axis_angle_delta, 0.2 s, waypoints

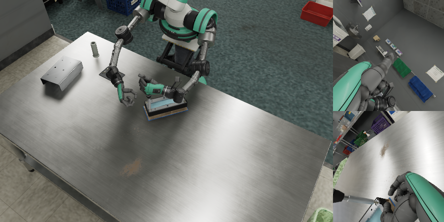R 720 113 107, -26 93 -26, 90 14 -40, 7, tips 17 31 106, 18 62 108, 6 44 74, -10 40 66, -21 39 59. L 683 143 292, -37 -92 9, -92 35 -18, 0, tips 66 -95 79, 22 -41 72, 5 -39 72, -11 -36 70, -28 -42 72. Base. Camera 1542 853 1349, -53 -35 -77, -54 84 -1

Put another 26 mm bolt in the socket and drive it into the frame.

right position: 0.0 0.0 0.0; gripper: 0.6; thumb: 0.0 0.0 0.0; index: 0.0 0.0 0.0; middle: 0.0 0.0 0.0; ring: 0.0 0.0 -0.1; little: 0.0 0.0 0.0
left position: 0.0 0.0 -0.4; rotation: 0.79 -0.61 -0.04 0.3; thumb: -0.3 -0.1 0.0; index: -0.1 -0.1 -0.3; middle: 0.0 -0.2 -0.5; ring: 0.0 -0.2 -0.4; little: 0.0 -0.1 -0.1
base: 0.0 0.0 0.0
